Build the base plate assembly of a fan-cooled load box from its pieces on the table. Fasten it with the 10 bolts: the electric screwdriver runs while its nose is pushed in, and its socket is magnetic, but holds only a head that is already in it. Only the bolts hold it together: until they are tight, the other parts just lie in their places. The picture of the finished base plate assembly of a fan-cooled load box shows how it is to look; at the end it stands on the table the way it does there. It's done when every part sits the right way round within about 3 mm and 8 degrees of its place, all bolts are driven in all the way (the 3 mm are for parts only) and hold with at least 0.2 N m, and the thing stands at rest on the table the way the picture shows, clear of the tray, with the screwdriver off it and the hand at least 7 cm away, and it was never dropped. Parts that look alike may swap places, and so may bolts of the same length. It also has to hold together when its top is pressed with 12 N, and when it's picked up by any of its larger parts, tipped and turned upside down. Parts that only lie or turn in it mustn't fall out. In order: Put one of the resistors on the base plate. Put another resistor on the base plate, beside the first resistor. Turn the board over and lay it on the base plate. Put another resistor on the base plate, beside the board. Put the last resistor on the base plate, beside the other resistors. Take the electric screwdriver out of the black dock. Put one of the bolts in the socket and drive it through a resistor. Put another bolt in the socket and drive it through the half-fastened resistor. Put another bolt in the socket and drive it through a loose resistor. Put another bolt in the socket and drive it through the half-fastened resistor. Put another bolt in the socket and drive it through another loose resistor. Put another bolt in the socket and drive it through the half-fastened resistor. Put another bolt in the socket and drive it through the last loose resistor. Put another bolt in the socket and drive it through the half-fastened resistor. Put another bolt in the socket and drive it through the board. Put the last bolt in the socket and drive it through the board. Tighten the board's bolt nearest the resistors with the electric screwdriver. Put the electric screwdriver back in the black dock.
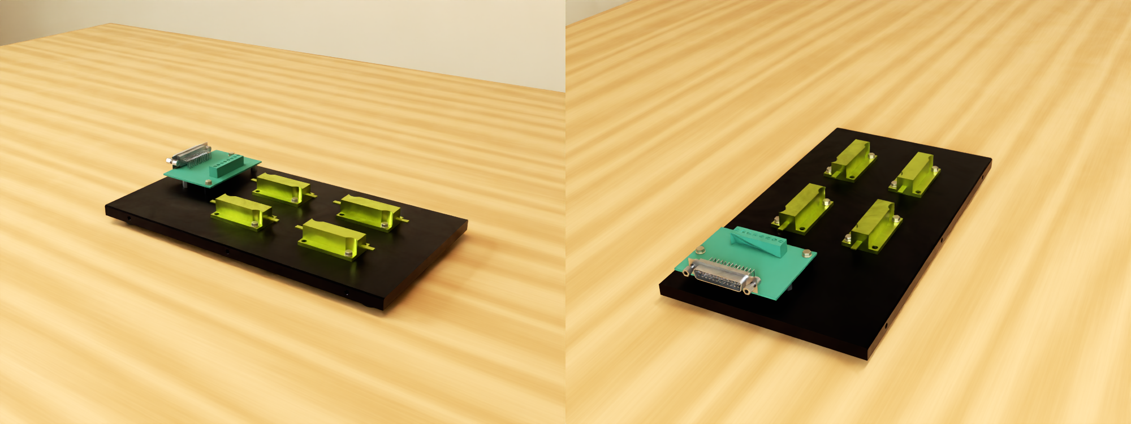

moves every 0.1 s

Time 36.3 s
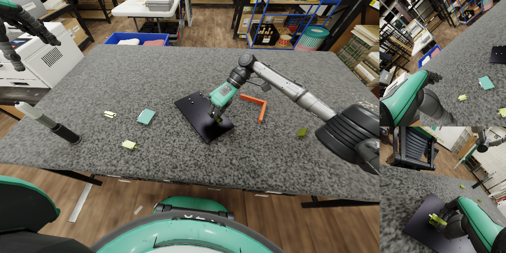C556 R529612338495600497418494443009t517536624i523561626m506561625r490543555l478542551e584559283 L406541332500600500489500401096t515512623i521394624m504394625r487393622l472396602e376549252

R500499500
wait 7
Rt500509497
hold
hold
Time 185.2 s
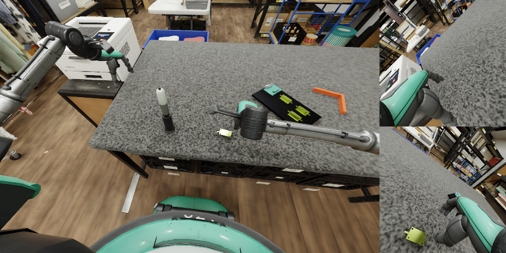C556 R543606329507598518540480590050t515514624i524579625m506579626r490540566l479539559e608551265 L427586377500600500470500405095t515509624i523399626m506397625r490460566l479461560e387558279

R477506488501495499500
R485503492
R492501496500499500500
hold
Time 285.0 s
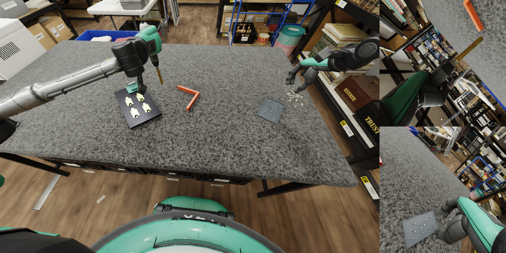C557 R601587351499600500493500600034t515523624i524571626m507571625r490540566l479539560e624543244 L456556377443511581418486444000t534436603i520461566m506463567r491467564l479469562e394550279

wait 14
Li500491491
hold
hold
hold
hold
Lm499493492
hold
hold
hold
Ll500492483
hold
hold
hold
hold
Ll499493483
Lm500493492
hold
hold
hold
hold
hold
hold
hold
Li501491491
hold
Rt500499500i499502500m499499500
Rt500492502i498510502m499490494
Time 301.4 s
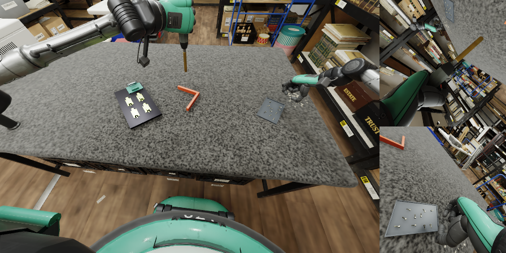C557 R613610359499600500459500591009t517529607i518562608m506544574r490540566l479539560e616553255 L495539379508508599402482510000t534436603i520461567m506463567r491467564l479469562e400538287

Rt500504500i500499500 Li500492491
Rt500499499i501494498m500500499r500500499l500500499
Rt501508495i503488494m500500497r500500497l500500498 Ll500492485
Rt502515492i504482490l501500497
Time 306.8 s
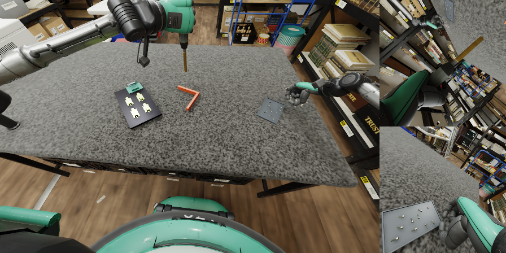C557 R617617358479598501498498600002t517534607i518559608m506544574r490540566l479539560e617556252 L495539379508508599402482510000t534436603i520461567m505463567r490467564l479469562e400538287

R509512498499521510500
R506509499499515507500 Lr500493488
R503505500500509504500
R501502500 Ll500492485
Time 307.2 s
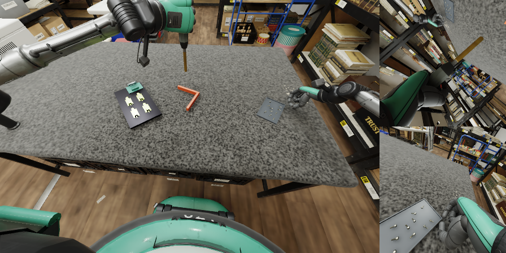C557 R619621358469595506521500598002t517534607i518559608m506544574r490540566l479539560e617556250 L495539379508508599402482510000t534436603i520461567m505463567r491467564l479469562e400538287

R500500499500501500500
hold
hold
Lr499493488
Li501492491
hold
Lm500493491l499492485
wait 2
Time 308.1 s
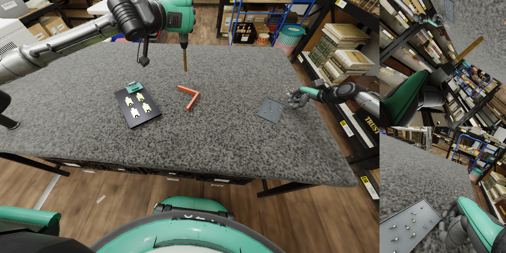C557 R619621358470595506522500598002t517534607i518559608m506544574r490540566l479539560e617556250 L495539379508508599402482509000t534436603i520461567m505463567r490467564l479469562e400538287

hold
hold
hold
hold
hold
hold
hold
hold
Lr498493488
hold
Ll499493485
Lr499493488
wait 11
Ll500492484
Lr500493488
hold
hold
hold
Ll499492485
R500500500
R498501500500499500500 Lr499493488
R494503500500498500500t500501500i500499500
R489507501500497500500
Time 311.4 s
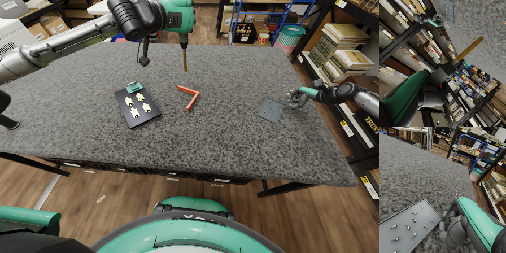C557 R619622358469595506521501598002t517534607i518559608m506544574r490540566l479539560e617556250 L495539379508508599402482509000t534436603i520461567m505463567r491467564l479469562e400538287

R486510502500496500500
R487511502500496500500
R492510502
R496508501
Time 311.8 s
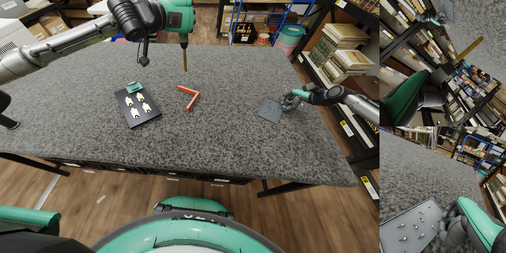C557 R614626359469595504516501599001t517535607i518559608m506544574r490540566l479539560e615559252 L495539379508508599402482509000t534436603i520461567m505463567r491467564l479469562e400538287

R500506500
hold
hold
Lm500493492
Lr498493488
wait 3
R499501499
Li500492491r499493488
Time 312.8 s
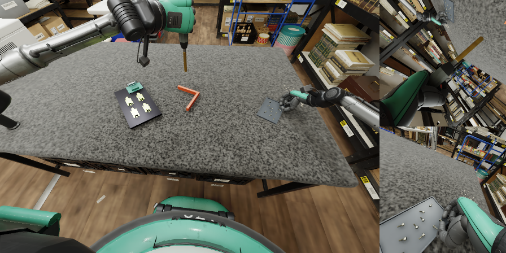C557 R614628359469595505516500599001t517536606i518559608m506544574r490540566l479539560e615559252 L495539379508508599402482510000t534436603i520461567m506463567r490467564l479469562e400538287

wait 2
Rt500499499
Rt500501500i500498500
Rt500501499i500498499
Rt501503498i501496498m500500497r500500497l500500498
Rl501500497
R500499500t500502499m500500497r500500497 Lr500493488
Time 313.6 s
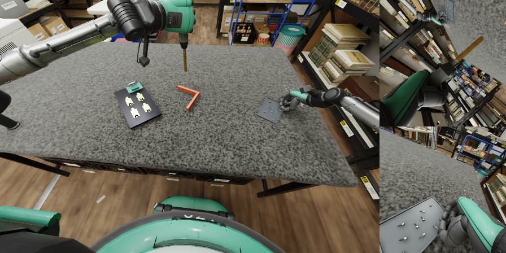C557 R614628359469595505516500599000t518538604i519556606m506544572r490540564l479539558e615559252 L495539379508508599402482510000t534436603i520461567m506463567r490467564l479469562e400538287

Ri500499500m500500497r500500497l501501497 Ll499492486
Rt500501500i500499500m500500497r500500497
Rt500501500m500500497r500500497l500500498 Li501492491
Rt500502500i500499500m500500497r500501497l500500498
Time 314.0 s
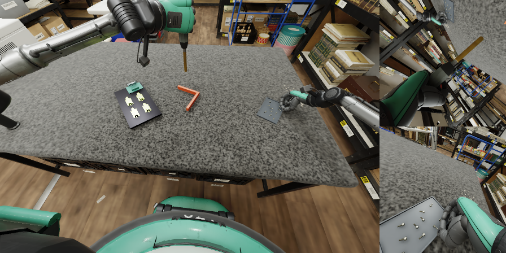C557 R614628359469595504516501599000t518539604i519554606m507544568r490540561l479540555e615559252 L495539379508508599402482509000t534436603i520461567m506463567r491467564l479469562e400538287

Rt499498502i499502502m500500506r500500505l500499504 Lm499494491
Rt500500502i500499502r500500506l500500505 Lr499493488
Rt500503502i500497502
Rl500500502
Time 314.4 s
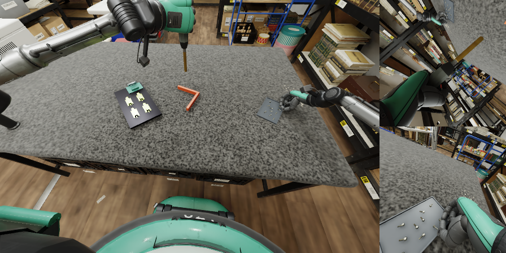C557 R614628359469595504516501599000t518539606i519554608m507544574r490540565l479539559e615559252 L495539379508508599402482509000t534436603i520461567m505463567r491467564l479469562e400538287

Rt500502500i500499500
Rt500502498i500497498m500500499
Rt500504497i501495497m500500497r500500497l500500497
Rl501500497
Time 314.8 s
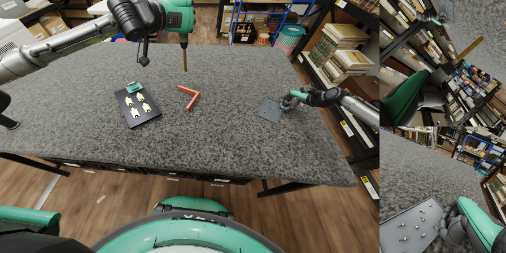C557 R614628359469595504516501599000t518540607i519553608m507544573r490540565l479539559e615559252 L495539379508508599402482509000t534436603i520461567m505463567r491467564l479469562e400538287

Rm500500497r500500497
Rm500500497r500500497l501500497
Rm500500497r500500497
R500498500m500500497
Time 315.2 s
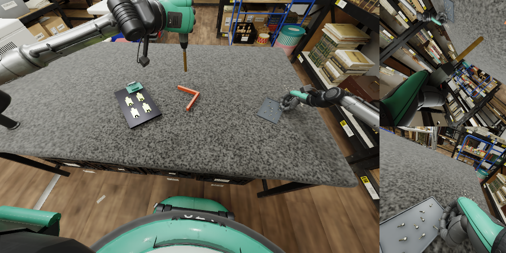C557 R614628359469595504516501599000t517540607i519553609m507544569r490540561l480539555e615559252 L495539379508508599402482510000t534436603i520461567m505463567r491467564l479469562e400538287

Rm500500497r500501498l500501498
R500498500m500500497r500501498 Lm500493492
hold
R500498499m500501498r499501498l500501499 Lr498493488
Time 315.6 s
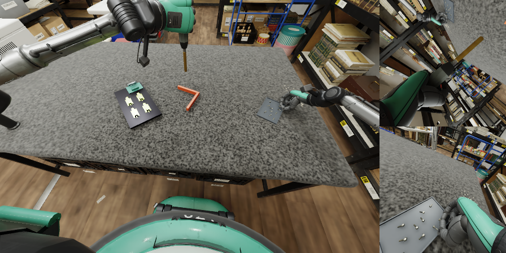C557 R614627359469595504516501599000t517540607i519553609m507544565r491541559l479540553e615559252 L495539379508508599402482510000t534436603i520461567m505463567r491467564l479469562e400538287

R500496499
R500493500r499501499 Ll499492485
R499491500r500501499
R500490500
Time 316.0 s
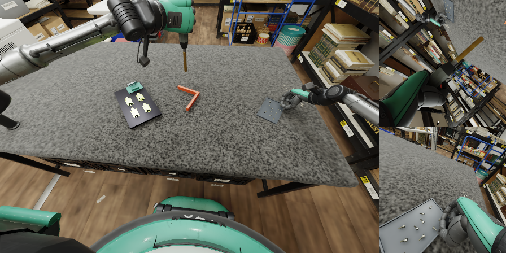C557 R613625359469595504516501599000t517540607i519553609m507545564r490542557l479541552e615558252 L495539379508508599402482510000t534436603i520461567m505463567r490467564l479469562e400538287

R500492499 Lr499493488
R500495500
hold
hold
hold
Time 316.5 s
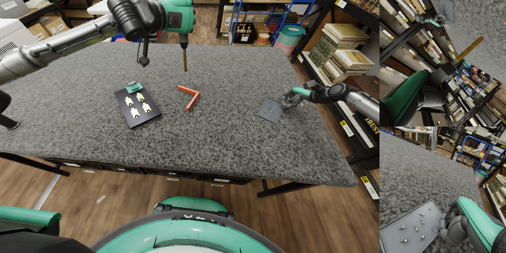C557 R613623359469595504516501599000t517540607i519553609m507545564r490542557l479541552e616557251 L495539379508508599402482509000t534436603i520461567m505463567r491467564l479469562e400538287

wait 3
Lr500493488
hold
Rt501505497
R499497499i501495497l500501499 L505499499
R498494499501500501500m500500499r500501499 L511500499
R494488499501500504500 L516500498
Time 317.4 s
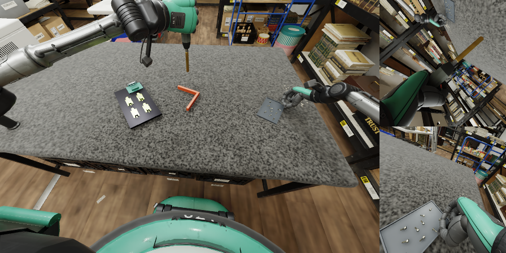C557 R613622359468595505516500599000t518540607i519553608m507545564r490542557l478542552e616557251 L498539379508508599402482510000t534436603i520461567m505463567r491467564l479469562e401538288

R489481499502500508500 L517499498
R481475499503501512500m500500499 L517498498r499493488
R475472498504501516500 L517499497
R467474498504501520500 L518500496m500494491
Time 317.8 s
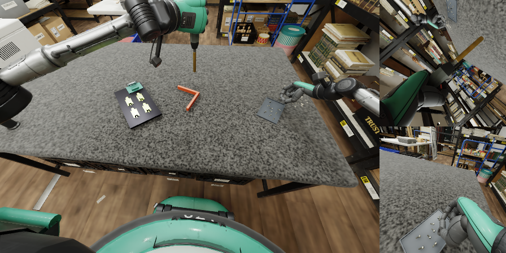C557 R604612358452587509517499599000t518540607i519553608m507545563r490543557l478542551e618556248 L505539378508508599402482509000t534436603i520461567m505463567r491467564l479469562e406540291

R461477499505500524500 L520500496
R454485499506500527500l500500499 L522500497
R451492499506500528500 L523500498
R450496499506501529500e490524495 L523500497
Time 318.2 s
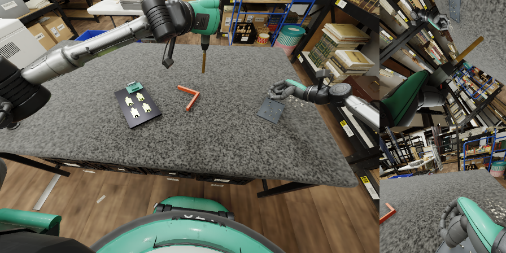C557 R584605359425564515518498598000t518540607i519553608m507545563r490543556l478542551e618561244 L514540378508508599402482509000t534436603i520461567m506463567r491467564l479469562e412542295

R450496499506501529500 L522499496
R450494499507501529500 L519501496
R450492499507501529500 L516504497
R450490499506501529500 L514506498r498493488
